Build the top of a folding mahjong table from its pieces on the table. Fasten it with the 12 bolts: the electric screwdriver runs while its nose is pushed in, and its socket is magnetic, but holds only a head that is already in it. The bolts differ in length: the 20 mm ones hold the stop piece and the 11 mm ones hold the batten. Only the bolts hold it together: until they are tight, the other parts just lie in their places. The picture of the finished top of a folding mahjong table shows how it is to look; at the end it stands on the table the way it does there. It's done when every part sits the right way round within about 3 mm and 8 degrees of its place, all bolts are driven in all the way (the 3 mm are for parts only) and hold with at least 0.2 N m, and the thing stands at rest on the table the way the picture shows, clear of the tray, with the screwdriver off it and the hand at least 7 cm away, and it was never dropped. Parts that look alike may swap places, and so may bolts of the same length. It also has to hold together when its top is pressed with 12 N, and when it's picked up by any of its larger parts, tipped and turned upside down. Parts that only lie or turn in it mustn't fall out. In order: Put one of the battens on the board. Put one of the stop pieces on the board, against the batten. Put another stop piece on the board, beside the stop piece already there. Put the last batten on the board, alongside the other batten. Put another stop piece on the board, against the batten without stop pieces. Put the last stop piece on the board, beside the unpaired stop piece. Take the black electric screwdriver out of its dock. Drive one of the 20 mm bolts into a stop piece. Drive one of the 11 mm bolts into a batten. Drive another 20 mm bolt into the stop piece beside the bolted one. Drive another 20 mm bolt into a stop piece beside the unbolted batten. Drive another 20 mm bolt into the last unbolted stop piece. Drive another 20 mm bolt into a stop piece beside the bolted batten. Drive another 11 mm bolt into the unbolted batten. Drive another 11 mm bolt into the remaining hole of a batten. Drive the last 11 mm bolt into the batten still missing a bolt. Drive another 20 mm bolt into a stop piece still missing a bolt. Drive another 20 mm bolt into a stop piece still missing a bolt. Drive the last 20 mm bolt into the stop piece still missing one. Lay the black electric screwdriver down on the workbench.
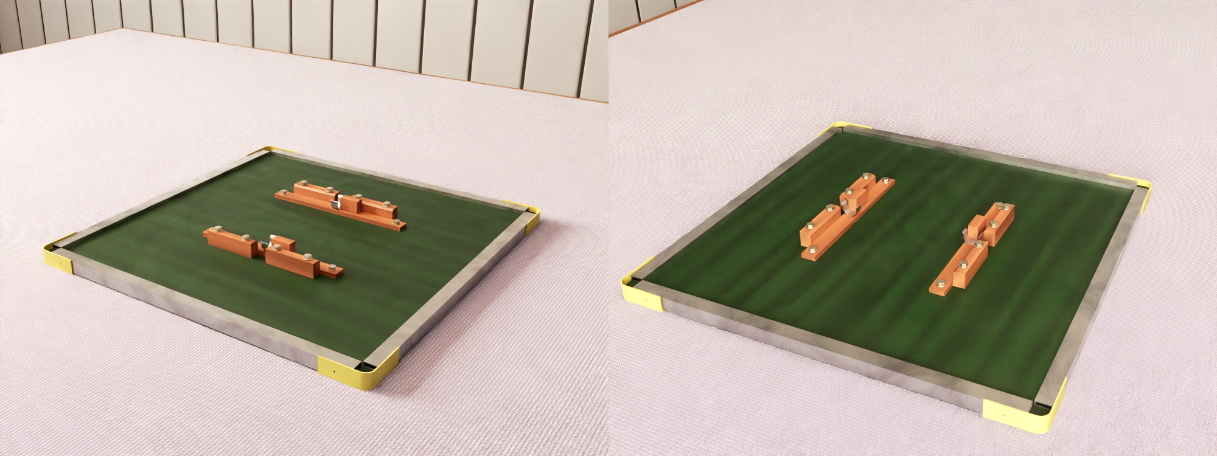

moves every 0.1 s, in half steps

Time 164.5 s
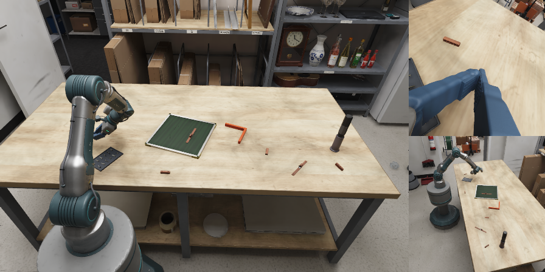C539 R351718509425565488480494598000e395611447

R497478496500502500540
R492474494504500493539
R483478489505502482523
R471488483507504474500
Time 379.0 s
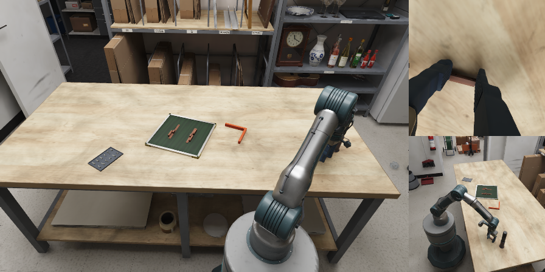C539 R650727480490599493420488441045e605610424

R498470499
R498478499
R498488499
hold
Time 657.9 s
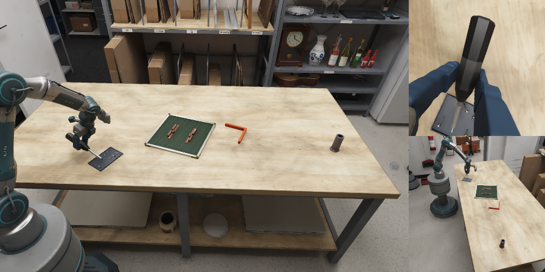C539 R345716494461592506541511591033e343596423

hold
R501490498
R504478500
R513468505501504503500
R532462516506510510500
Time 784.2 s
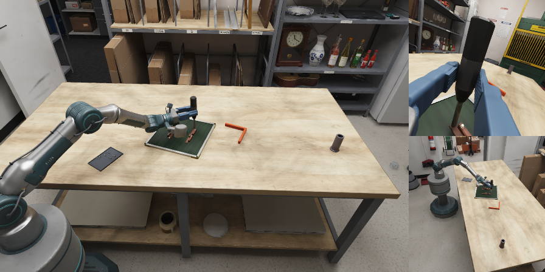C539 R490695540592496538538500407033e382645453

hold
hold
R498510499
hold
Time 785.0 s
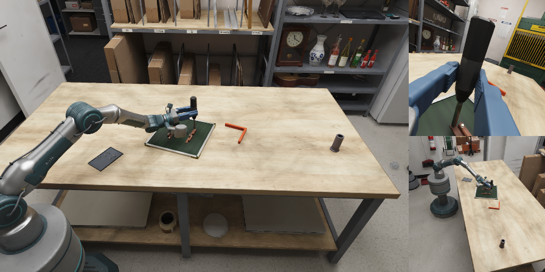C539 R490695540592496538538500407033e382645453

R496510498
hold
R496512498
hold
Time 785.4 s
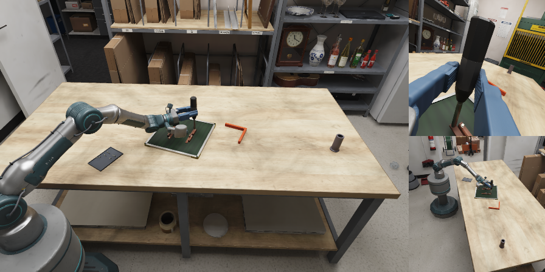C539 R490696540592496538538500407033e382645453

hold
hold
hold
hold
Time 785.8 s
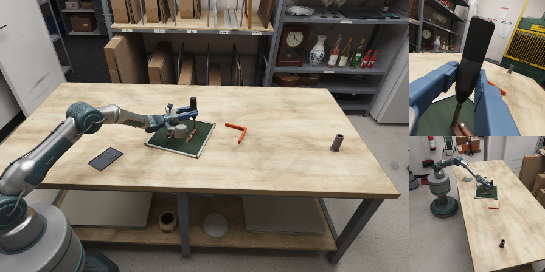C539 R490696540592496538538500407033e382645453

hold
R497510496
hold
R496510498
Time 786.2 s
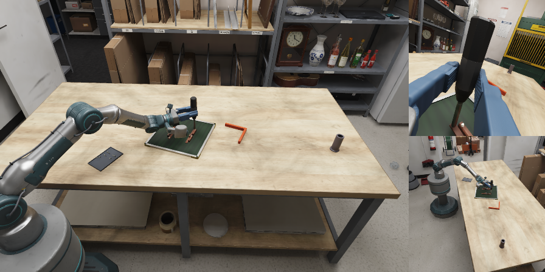C539 R490696540592496538538500407033e382645453

R496510498
hold
R496510498
hold
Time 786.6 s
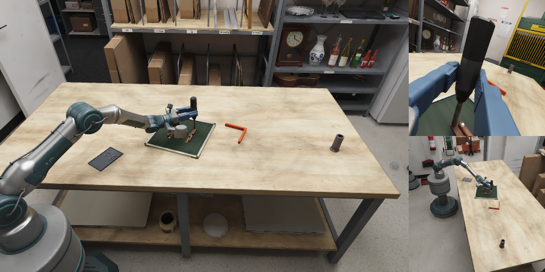C539 R490696540592496538538500407033e382645453

hold
hold
hold
hold
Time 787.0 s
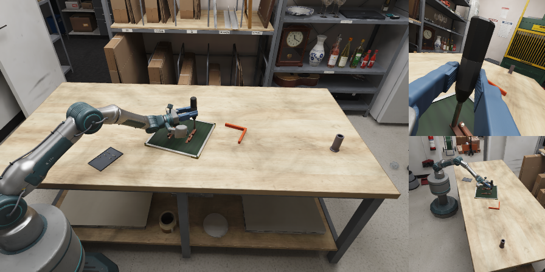C539 R490696540592496538538500408033e382645453

hold
hold
hold
R499504497
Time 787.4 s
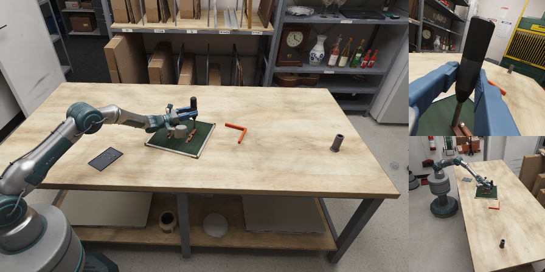C539 R490696540592496538538500407033e382645453

R504494497500500504500
R514492494503500515500
R528500490509500527500
R535508484512500533500
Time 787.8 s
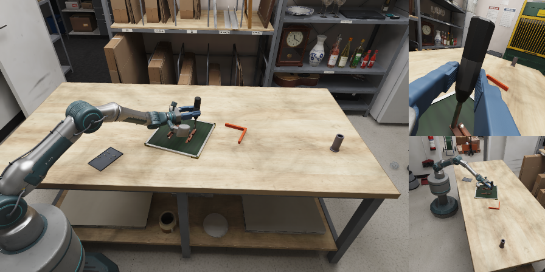C539 R495696539592509538538509408033e383642451

R537512481511500535500
R536514482511502535500
R536518482510502537500
R532516485509500531500
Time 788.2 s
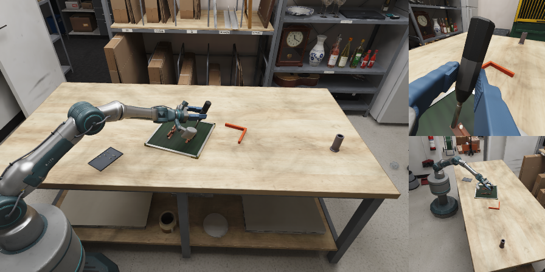C539 R503700536587530539532527409033e386641446

R527510487508500524500
R522502489504500518500
R522490489503500515500
R523478489505500512500
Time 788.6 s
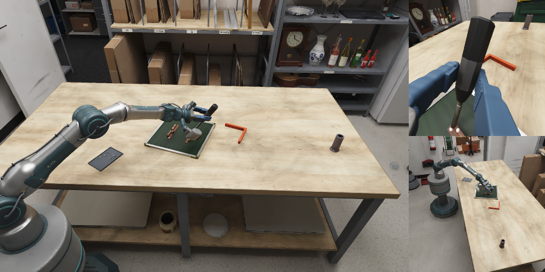C539 R508702534582540540527533410033e390643444

R524472488506498510500
R519478489
hold
hold
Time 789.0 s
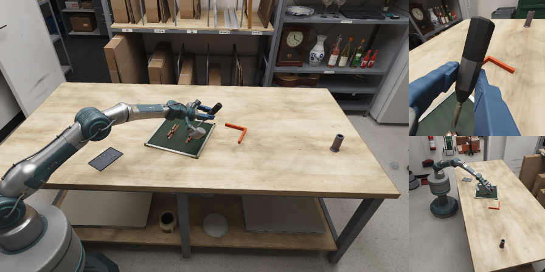C539 R512698533580543542527537411033e393645442

hold
hold
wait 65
R494492495
R490482493500502500500
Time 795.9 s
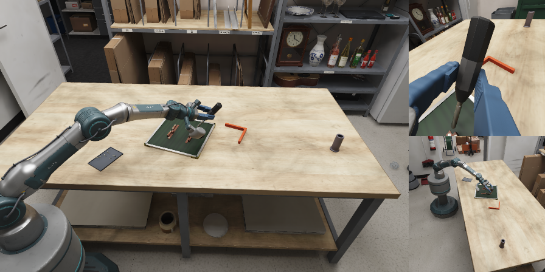C539 R512698533580543542526537411033e393644442

R480472487500506500500
R458468476496512500500
R438468464492518498500
R419472452490522497500
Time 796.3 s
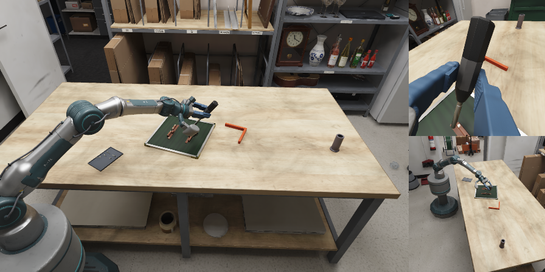C539 R507694530582544536521535409033e387635442

R410478447489522499500
R407482445489522499500
R406486447491520500500
R407488450492518498500
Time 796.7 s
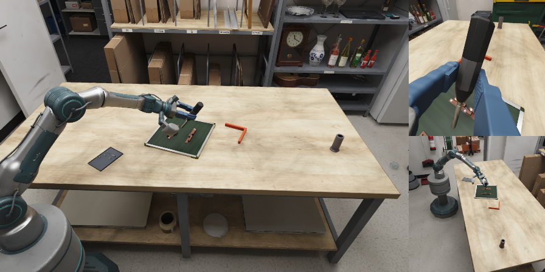C539 R486690518588544519507528404033e374620439

R407488448492516498500
R405490449491516495500
R401488452492516494500
R400490453491516491500
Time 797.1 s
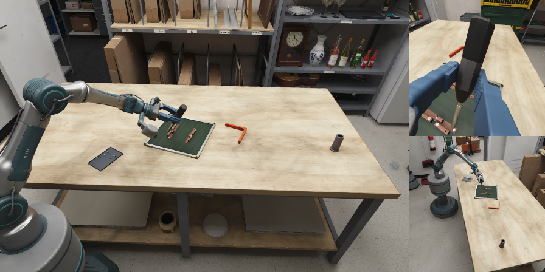C539 R466688509591541507497522403033e362610436

R400490453492516489500
R401492452492516489500
R402492454492516489500
R402494454492516489500
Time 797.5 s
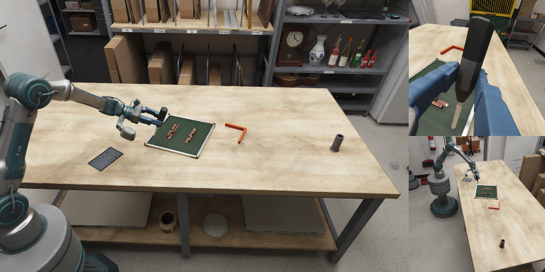C539 R448686500594535497490518402033e352605435

R401494456490514488500
R401494456490514488500
R402494459490512488500
R402496459490510488500
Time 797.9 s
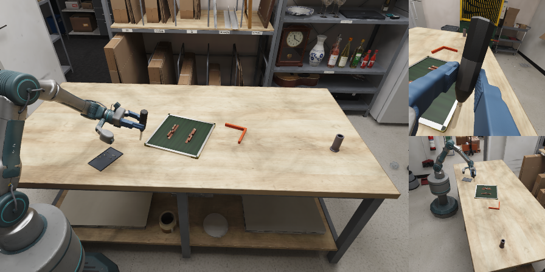C539 R425685491596525486482513403033e342603435

R401498461488506487500
R398500466488504485500
R398500470488504485500
R400504471486504484500
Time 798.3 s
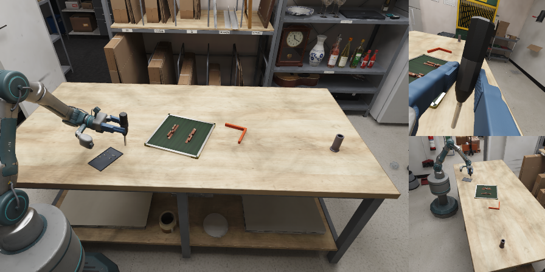C539 R407685485597516482481508402033e333602437

R406508472487504482500
R418512476487502482500
R434514480490502484500
R453516483492502489500
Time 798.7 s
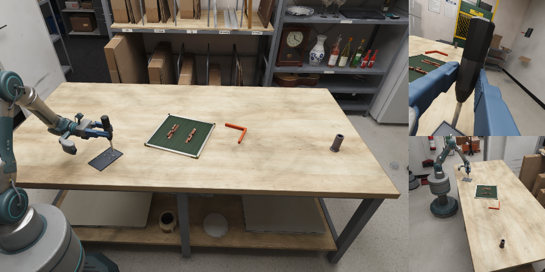C539 R387688480598501481481502402033e324606443

R467518485496502494500
R482516491
R494512495
R500506496
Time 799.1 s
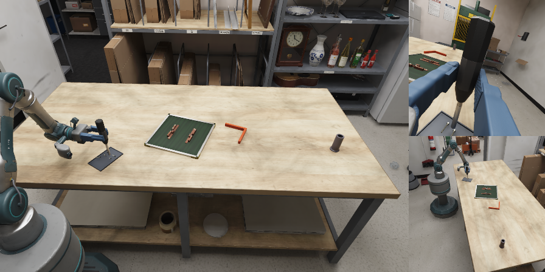C539 R383691479598498480480500402033e321610447

hold
hold
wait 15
R501504494
R503508490
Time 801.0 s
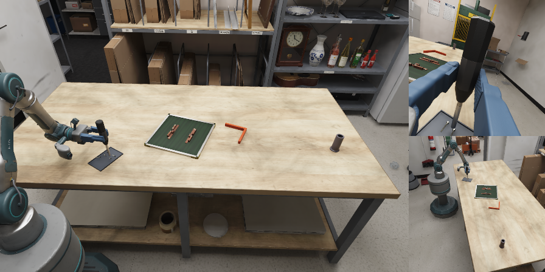C539 R383693478598498480480500402033e321610447

R504510493
R502508496
R501506498
R499502497
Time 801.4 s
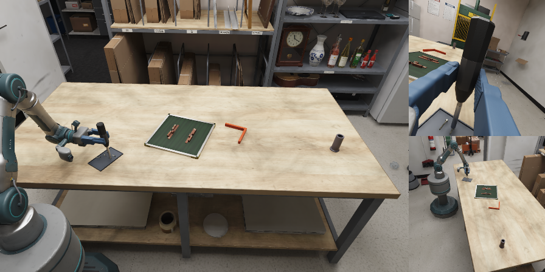C539 R383695477598498480480500402033e322611449

R499500497
R499500497
hold
hold
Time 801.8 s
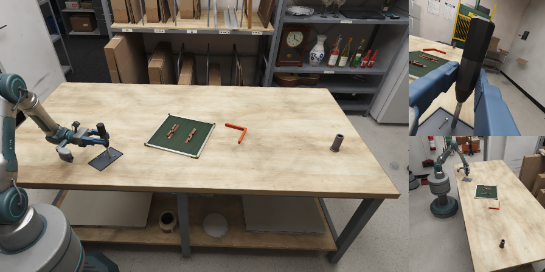C539 R383696477598498480480500402033e321612449

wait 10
R499498497
hold
hold
hold
hold
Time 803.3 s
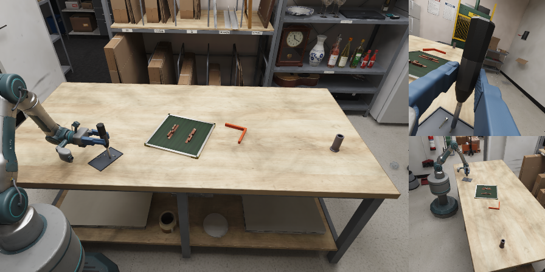C539 R383696477598498480480500402033e321612449

hold
hold
hold
hold
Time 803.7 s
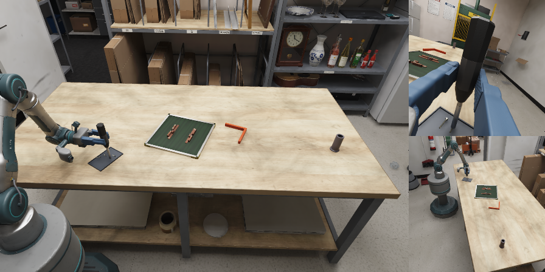C539 R383696477598498480480500402033e321612449

hold
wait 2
R501498498
R501500498
hold
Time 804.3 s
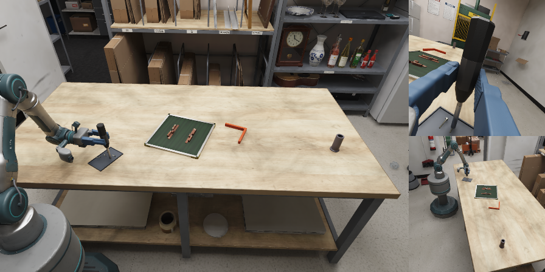C539 R383696477598498480480500402033e321612449

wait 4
R498498499
R496498503
R495498504500502500500
R493498505
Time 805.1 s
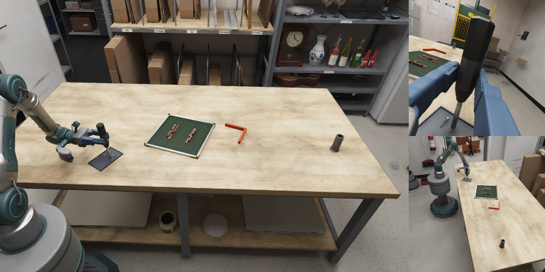C539 R383696478598497479479500402033e321613450

R493498505500500500500
R495496506
R497498505
R495498504
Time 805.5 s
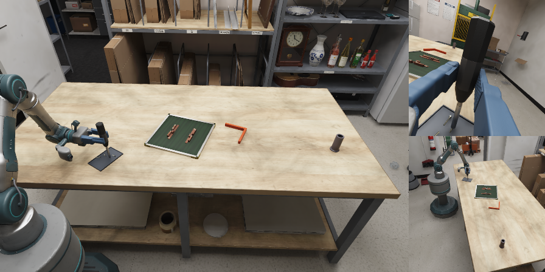C539 R382696479598497479479500402033e321613450

R495498504
R495498504
R495498504500502500500
R495498504
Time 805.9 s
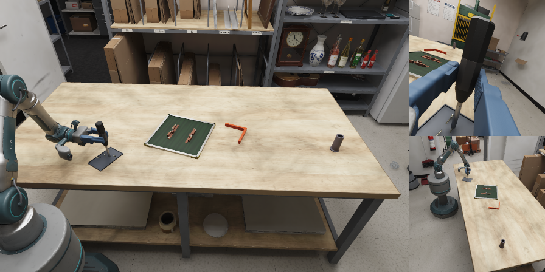C539 R381696481598497479479500402033e320614451

R495498506
R495498506
R493498505
R495498504
